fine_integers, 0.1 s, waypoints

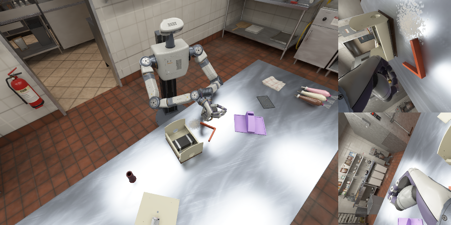R 716 112 272, 56 83 1, 80 -53 -26, 0, tips 17 31 123, 22 42 123, 5 41 122, -10 39 75, -21 37 73. L 632 92 96, 86 25 -45, -19 96 18, 0, tips 17 -39 106, 19 -52 108, 7 -44 70, -9 -41 62, -21 -40 56. Base. Camera 1259 -408 1075, -64 18 -75, 34 94 -7
71569,11176,27211,-16529,-6165,-14496,0,1713,3067,12257,2208,4221,12268,542,4141,12218,-974,3885,7464,-2138,3742,7316,63223,9181,9624,-862,20520,3086,0,1749,-3893,10614,1913,-5168,10765,679,-4359,7008,-946,-4091,6240,-2107,-3957,5629,0,0,0

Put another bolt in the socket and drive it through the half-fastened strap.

71568,11177,27101,-16590,-6175,-14447,0,1813,3567,12157,2128,4036,12173,542,4146,12217,-985,4071,6584,-2119,3901,5856,63184,9167,9651,-862,20516,3085,0,1747,-3967,10549,1903,-5085,10755,674,-4364,7006,-958,-4012,6307,-2087,-3955,5622,-18,7,-1
